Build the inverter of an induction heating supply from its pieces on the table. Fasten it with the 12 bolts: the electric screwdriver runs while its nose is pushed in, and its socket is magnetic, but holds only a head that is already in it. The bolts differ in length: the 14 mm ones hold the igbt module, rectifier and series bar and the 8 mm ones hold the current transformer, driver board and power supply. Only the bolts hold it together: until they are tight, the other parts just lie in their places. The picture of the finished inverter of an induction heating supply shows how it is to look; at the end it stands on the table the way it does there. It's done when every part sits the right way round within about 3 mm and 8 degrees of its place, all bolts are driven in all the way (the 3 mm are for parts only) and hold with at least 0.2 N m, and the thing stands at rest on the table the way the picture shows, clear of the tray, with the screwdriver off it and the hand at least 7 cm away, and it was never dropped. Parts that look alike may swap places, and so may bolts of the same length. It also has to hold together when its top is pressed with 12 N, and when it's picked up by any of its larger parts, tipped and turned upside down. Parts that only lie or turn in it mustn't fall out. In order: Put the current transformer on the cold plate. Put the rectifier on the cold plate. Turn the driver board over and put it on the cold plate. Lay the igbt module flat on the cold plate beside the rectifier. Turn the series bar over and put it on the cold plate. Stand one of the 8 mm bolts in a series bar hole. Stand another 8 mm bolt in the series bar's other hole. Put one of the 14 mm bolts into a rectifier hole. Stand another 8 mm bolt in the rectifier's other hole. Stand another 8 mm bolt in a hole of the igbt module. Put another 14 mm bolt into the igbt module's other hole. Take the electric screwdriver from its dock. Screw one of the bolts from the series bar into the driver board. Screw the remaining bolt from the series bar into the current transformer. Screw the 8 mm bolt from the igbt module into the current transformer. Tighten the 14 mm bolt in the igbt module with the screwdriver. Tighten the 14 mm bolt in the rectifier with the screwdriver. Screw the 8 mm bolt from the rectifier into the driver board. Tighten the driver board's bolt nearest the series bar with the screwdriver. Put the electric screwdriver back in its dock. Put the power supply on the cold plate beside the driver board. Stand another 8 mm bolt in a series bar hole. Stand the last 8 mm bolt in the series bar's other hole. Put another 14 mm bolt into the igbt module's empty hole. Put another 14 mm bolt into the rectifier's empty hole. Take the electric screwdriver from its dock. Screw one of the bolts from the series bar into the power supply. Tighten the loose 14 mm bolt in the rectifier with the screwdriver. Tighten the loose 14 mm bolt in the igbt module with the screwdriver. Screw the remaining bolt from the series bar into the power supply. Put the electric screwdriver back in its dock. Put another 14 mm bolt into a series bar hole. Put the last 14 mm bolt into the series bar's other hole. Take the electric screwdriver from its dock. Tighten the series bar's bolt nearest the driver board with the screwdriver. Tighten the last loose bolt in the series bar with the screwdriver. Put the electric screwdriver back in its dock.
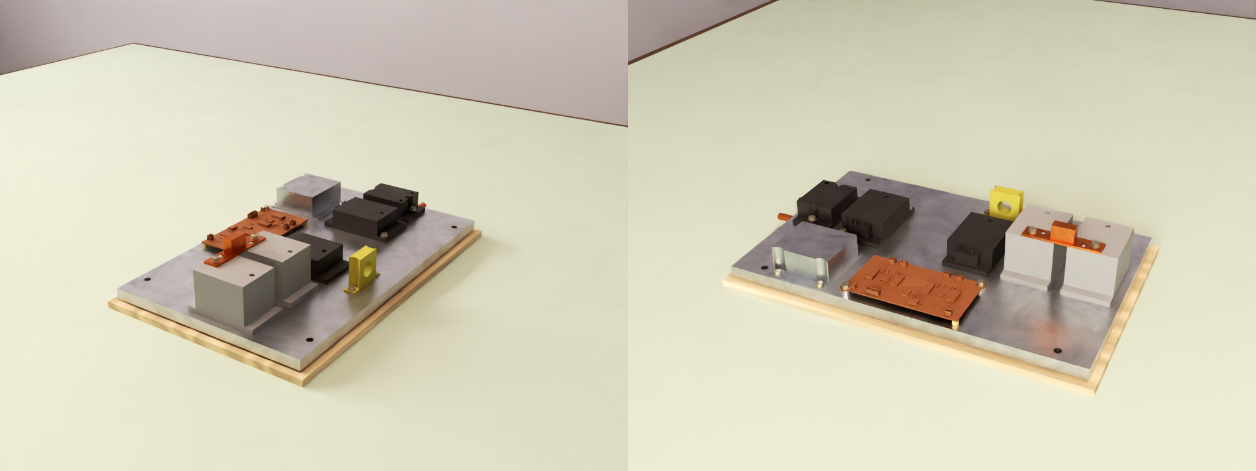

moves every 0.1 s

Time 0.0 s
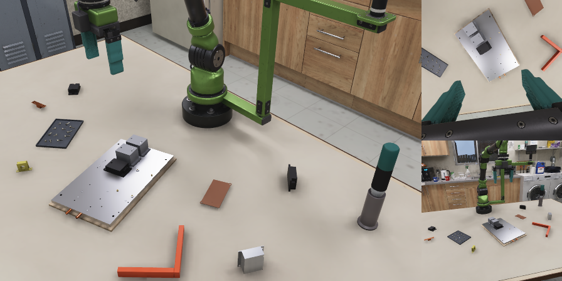C536 R441598462500600500567500426094e482558525

hold
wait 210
R498497500500499500500
R494492501500496500500
R487489503500492500491
R479492504500487500500
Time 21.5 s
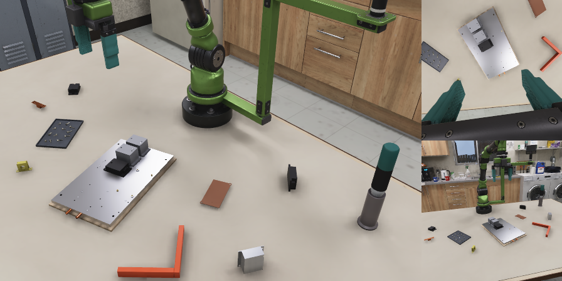C536 R437595462500600500573500432094e480559524

R472497505500484500481
R467501506500483500500
R463505507500483500487
R459510508500482500500
R456515510500482500491
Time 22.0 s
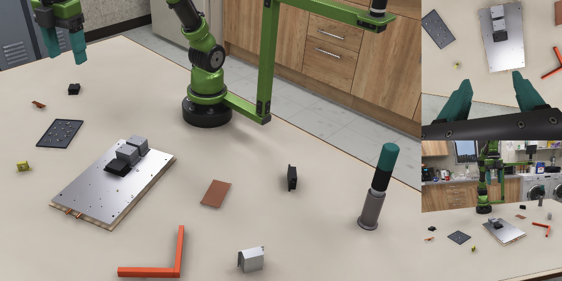C536 R417597466500600500591500458059e470564519

R456519512500482500500
R458524514500482501491
R460528515500483501500
R462532514500483500493
R464535512500484500500
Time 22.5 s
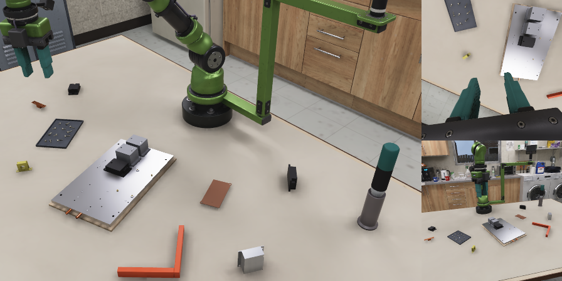C536 R396612473500600500599500490041e457571519

R466537510499484501500
R468539509500485501500
R470541507500486500500
R473543504500487500500
R475544502500488501500
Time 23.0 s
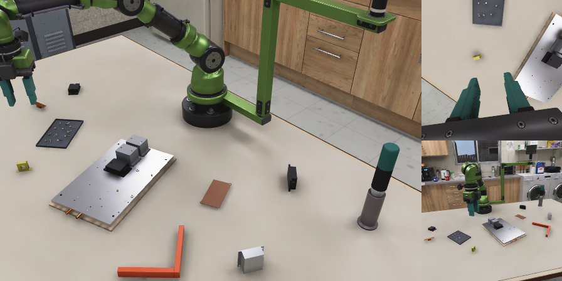C536 R380634477500600501599500517041e446580519

R477545500500490501500
R479546498499491500500
R481547498499493500500
R484546498500495501500
R489542497500497501500
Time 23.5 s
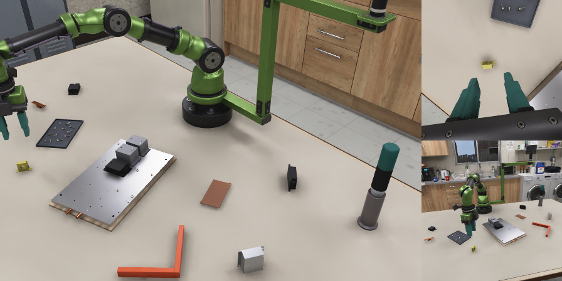C536 R370659476500600500595500530041e436593517

R493535497500498500500
R496527498
R498518499
R499509499
hold
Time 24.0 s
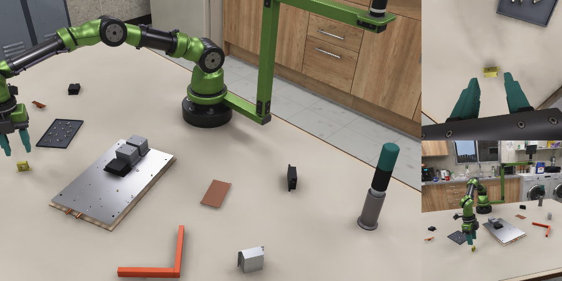C536 R368670475500600500595500531041e433599516

hold
hold
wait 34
R500505500500502500500
R499514499500505500500
R499521499500506500500
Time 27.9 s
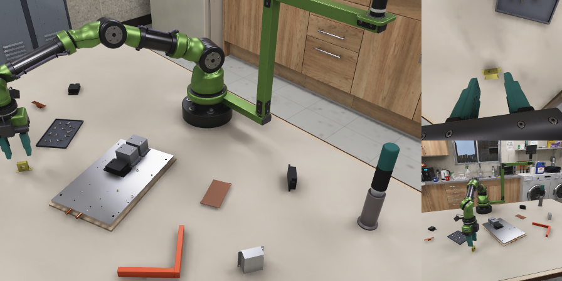C536 R368673475500600500596500527041e433601515

R499523499500505501500
R500521499500503500500
R501516500
R500512500
R500510500
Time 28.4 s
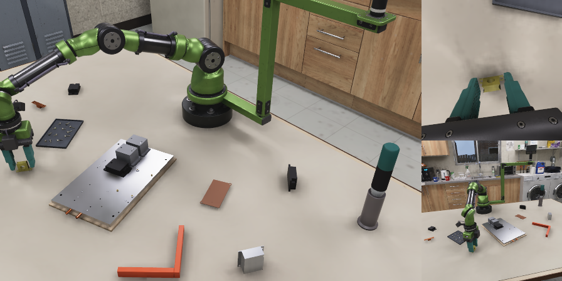C536 R368683475500600500597500523041e431604515

R500507500
hold
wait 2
R500500499500500500460
hold
R500500500
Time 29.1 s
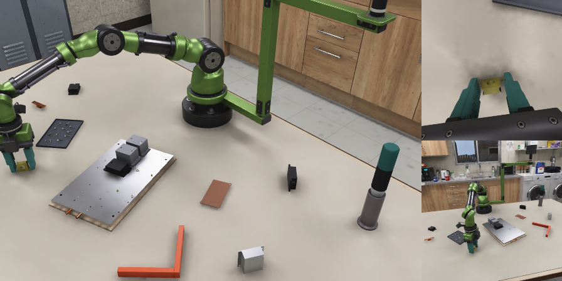C536 R368684475500600500597500523034e431605514

hold
hold
hold
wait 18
R500496500500501500500
R501488500500503500500
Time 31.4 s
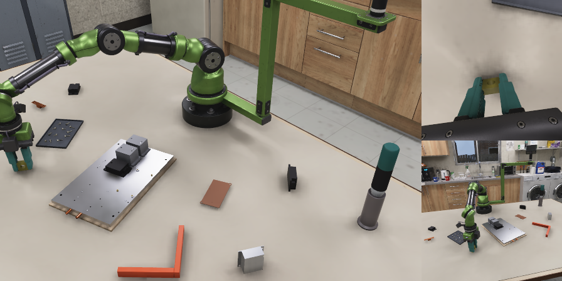C536 R368683475500600500598500522026e431605515

R504481500500506500500
R507481500500511500500
R510485501500516500500
R511489501500518500500
R512491501500518500500
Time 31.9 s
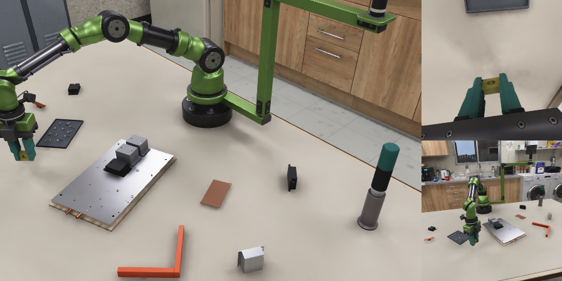C536 R372674475500600500600500497026e435596515

R513493500500518500500
R513494500500518500500
R514494500500518500500
R515494500500518500500
R516495500500518499500
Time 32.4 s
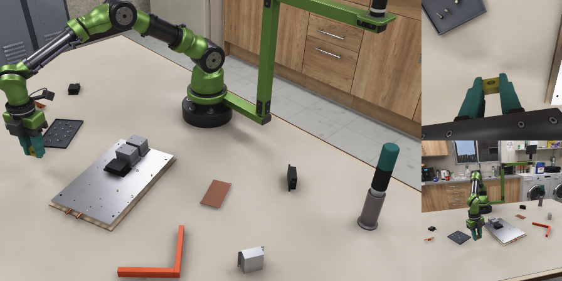C536 R380671475499600500593501464026e441588515

R517496500500518499500
R518497500501519500500
R518497500501519500500
R519497500500518500500
R519497501500518500500
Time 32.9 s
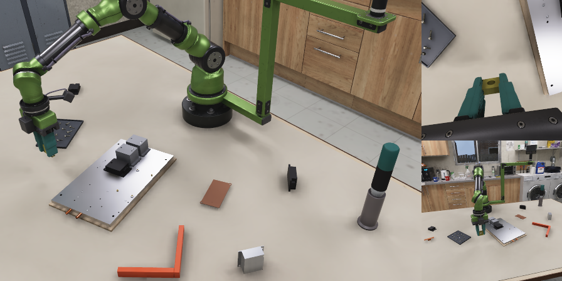C536 R390669475499600500575501434026e448580515

R519497501500518500500
R519498501500518500500
R520499500500518500500
R520499500500518499500
R519499500500519499500
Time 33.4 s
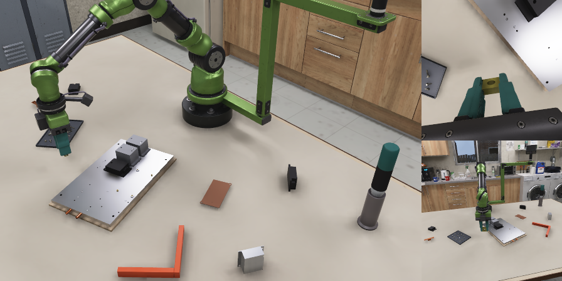C536 R400668476499600500549500413026e455574515

R519499500500519500500
R519500500500518500500
R518501500500518500500
R517501500501518500500
R517501500500518500500
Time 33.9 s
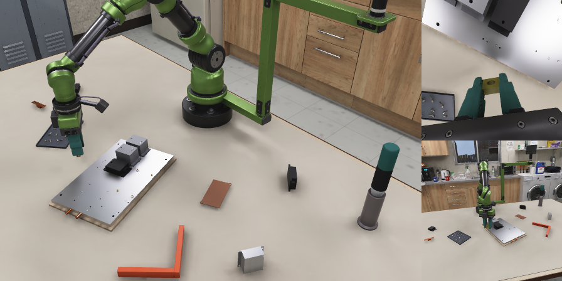C536 R410669475499600501516501401026e462570514

R516501501500518500500
R516502501500518500500
R515503500500518500500
R513503500500519500500
R512504500500519500500
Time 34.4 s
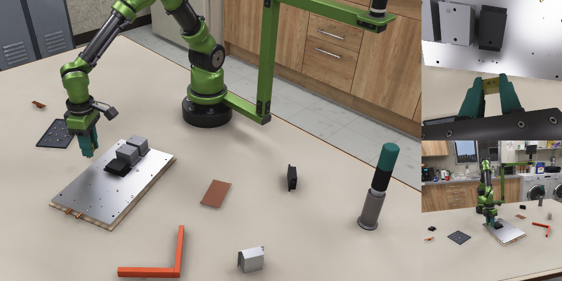C536 R418670476499600501482500402026e468567513

R512506500500518500500
R511507500500517500500
R509509500500514500500
R507512501500510500500
R504514501500507500500
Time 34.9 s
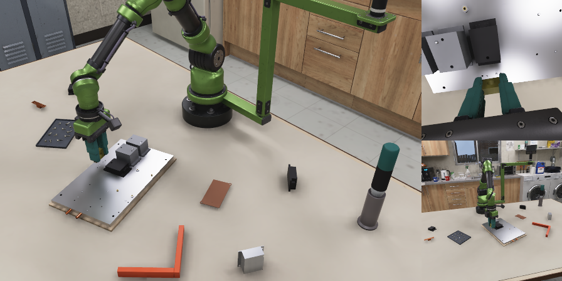C536 R423675476499600501457500410026e471567511

R502512500
R500508500
R500504500
hold
hold
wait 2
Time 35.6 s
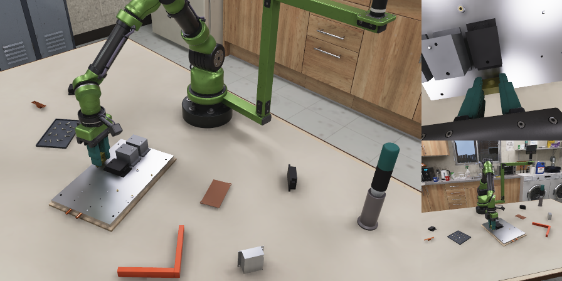C536 R423678476499600501456500410026e470569510

hold
hold
hold
hold
hold
hold
hold
hold
hold
hold
hold
hold
R499501500
R499504499499500500500
R499505499
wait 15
R501500500
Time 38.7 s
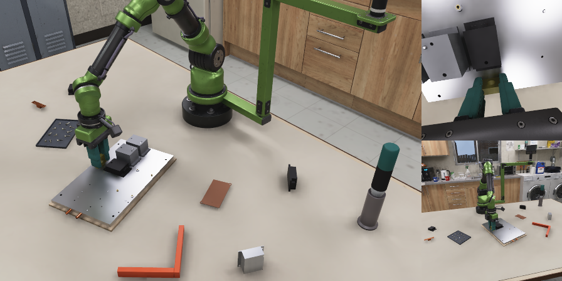C536 R423680476499600500456500410026e469569509

R502501500
hold
R502501500500500499515
R501501500500500499508
hold
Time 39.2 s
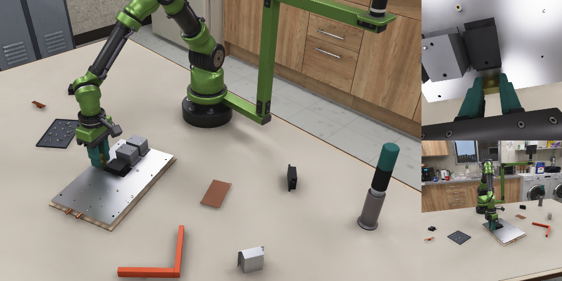C536 R423680476499600500456500410033e469569509

hold
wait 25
R500500500500500500466
hold
hold
hold
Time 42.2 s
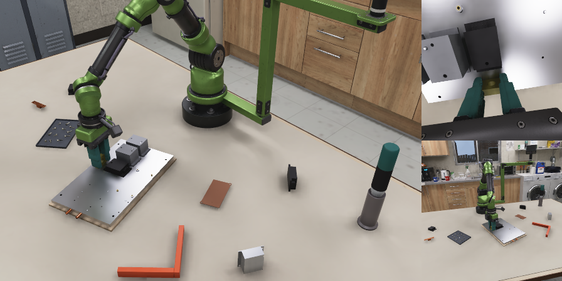C536 R423680476500600500456500410027e469569509

hold
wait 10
R501497500500499500500
R500491500500496500500
R500488500500492500500
R499490500500487500500
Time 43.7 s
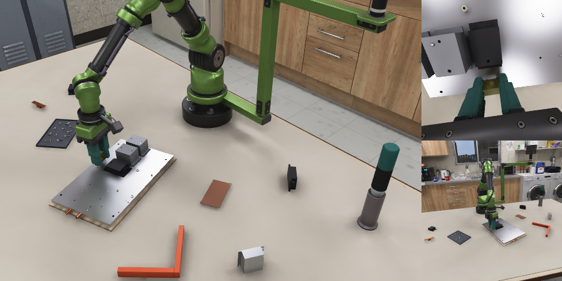C536 R423677476500600500461500408026e470568511

R500494500500484500500
R500496500500482500500
R500497500501482500500
R500497500500482500500
R500498500500481500500
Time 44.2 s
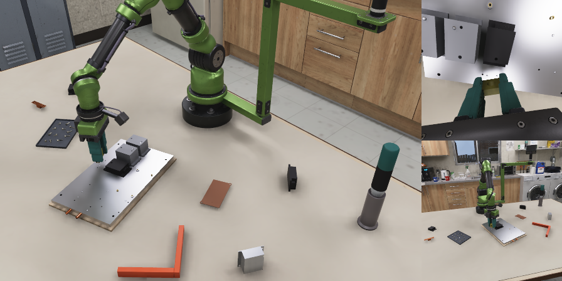C536 R423674476499600500493500400026e469567514

R500498500500481500500
R499499500500482500500
R500499500500482500500
R500499500500482500500
R500498500500481500500
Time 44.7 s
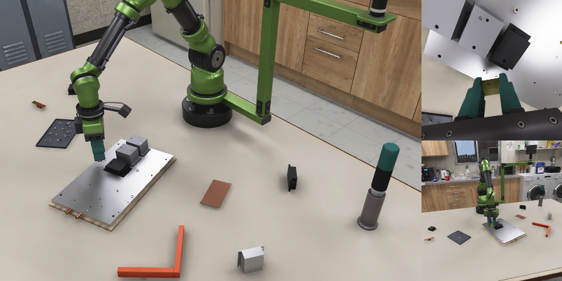C536 R423674476499600500527500404026e468566516

R500498501501481500500
R500499500500482500500
R500499500500482500500
R500499500500482500500
R500499500500482500500
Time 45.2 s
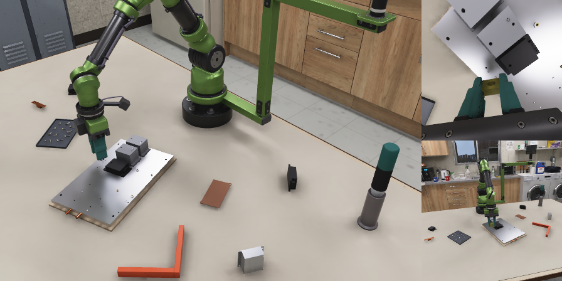C536 R423673476499600500558500419026e467566517

R500499500500481500500
R500499501500481499500
R500499500500482499500
R499500500500482500500
R500500500500481500500
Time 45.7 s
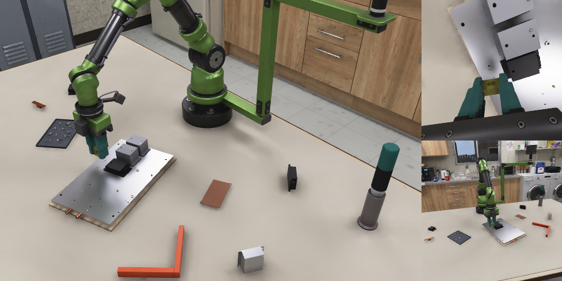C536 R423672476500600500581500441026e465566519

R500500501500482500500
R501500500500482500500
R500500500500482500500
R500500500500481500500
R500500500500481500500
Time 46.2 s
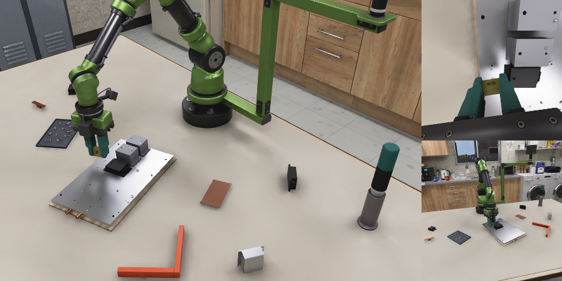C536 R423672476500600500597500476026e464566521

R500500500500482500500
R500500501500482500500
R500500500500482500500
R500500500500482500500
R500500500500481500500
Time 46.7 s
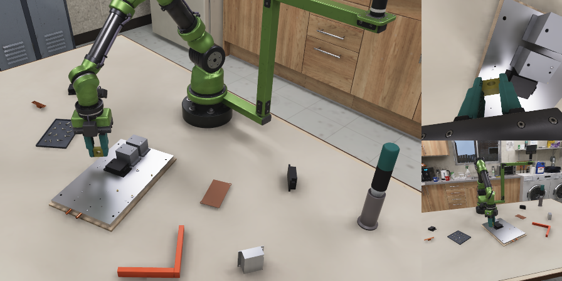C536 R423672476500600500600500510026e462566522

R499501500500481500500
R500501500500482500500
R500500500500482500500
R500500500500481500500
R500501500500481500500
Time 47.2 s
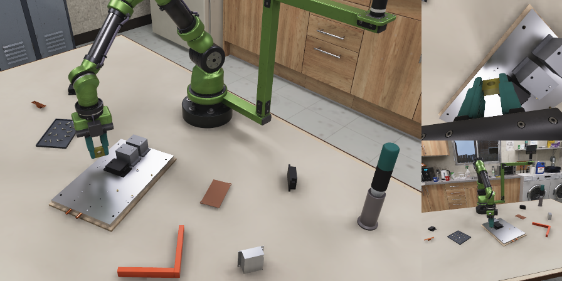C536 R423673476500600500590500544026e461567524

R500501500500482500500
R500501500500482500500
R500501500500482500500
R500502500500482499500
R500502500500481499500
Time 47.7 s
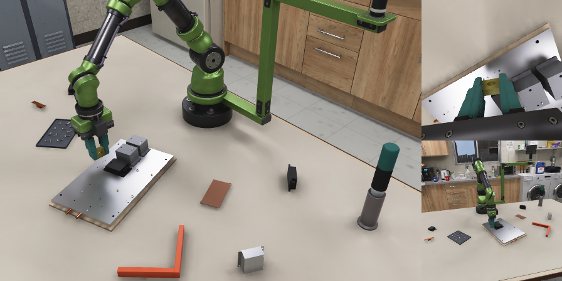C536 R423673476501600501570499571026e459567525

R500502499500482500500
R500503500500483500500e494502504
R500505500500485500500
R500507500500489500500
R500509500500493500500
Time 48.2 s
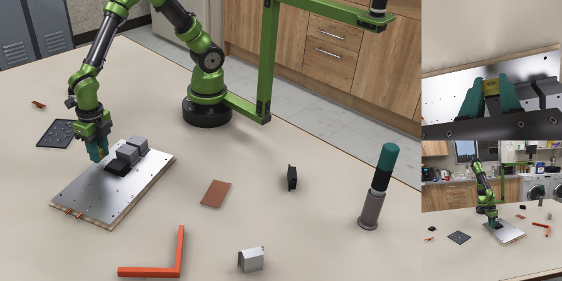C536 R423676476501600501546499589026e456569526

R500509500
R500507500
hold
R500501500
hold
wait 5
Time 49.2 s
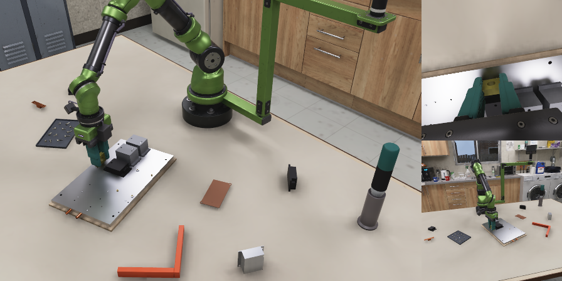C536 R423679476501600501544499590026e454570525

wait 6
R500501500
R500502500
R500503500
R500503500500500501500
R500503500
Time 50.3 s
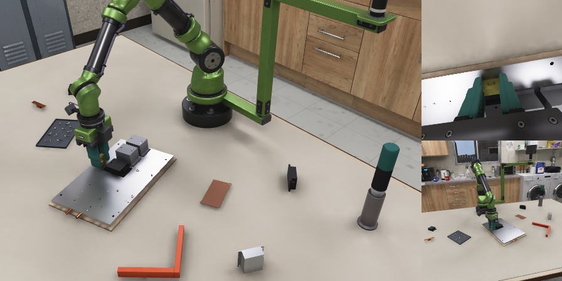C536 R423680476500600501544499590026e454571525

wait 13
R501501500
hold
R501501499500500500515
R501501499500500499508
hold
hold
hold
